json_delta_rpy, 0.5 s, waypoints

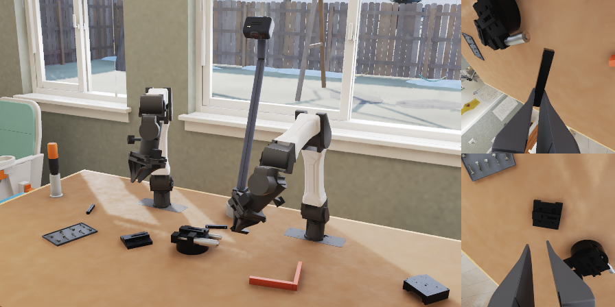R 329 -222 202, 22 -6 -97, -91 35 -23, 24. L 401 167 146, 19 -65 -74, 47 72 -51, 10. Camera 1555 667 728, -87 -40 -28, -42 91 2

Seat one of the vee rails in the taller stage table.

{"right": {"position": {"x": -13.3, "y": 37.8, "z": 31.1}, "rotation": {"roll": -8.1, "pitch": -3.6, "yaw": 31.3}}, "left": {"position": {"x": -6.5, "y": -162.1, "z": 57.9}, "rotation": {"roll": -20.3, "pitch": 3.5, "yaw": -16.0}, "grip": 0.00}}
